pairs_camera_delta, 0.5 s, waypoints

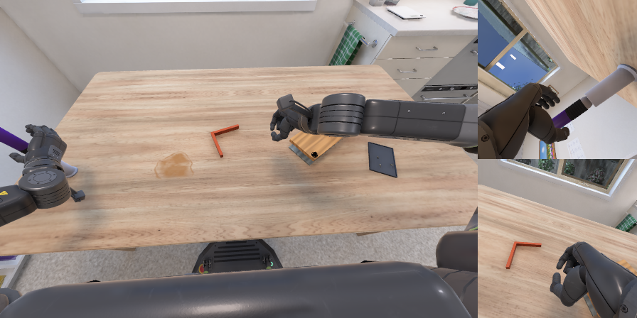R 103 -80 505, -38 47 79, 3 -85 52, 1, tips 17 35 106, 18 59 107, 7 43 74, -10 40 66, -21 39 60. L -611 -37 468, -98 -16 12, -20 79 -58, 55, tips 15 -12 125, 21 -82 125, 4 -82 125, -13 -82 122, -27 -85 109. Base. Head -3 53. Camera 557, 1 -53 -85

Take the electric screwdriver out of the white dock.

R: position x=+0 y=+0 z=+0 rotation rx=-0.1 ry=+0.0 rz=+0.1 thumb thumb_x=+0 thumb_y=+0 thumb_z=+0 index index_x=+0 index_y=+0 index_z=+0 middle middle_x=+0 middle_y=+0 middle_z=+0 ring ring_x=+0 ring_y=+0 ring_z=+0 little little_x=+0 little_y=+0 little_z=+0 | L: position x=+53 y=+5 z=-11 rotation rx=-0.1 ry=+0.0 rz=-0.2 thumb thumb_x=+0 thumb_y=+0 thumb_z=+0 index index_x=+0 index_y=+0 index_z=+0 middle middle_x=+0 middle_y=+1 middle_z=+0 ring ring_x=+0 ring_y=+0 ring_z=+0 little little_x=+0 little_y=+0 little_z=+0 | base forward=+0 left=+0 turn_left=+0.0
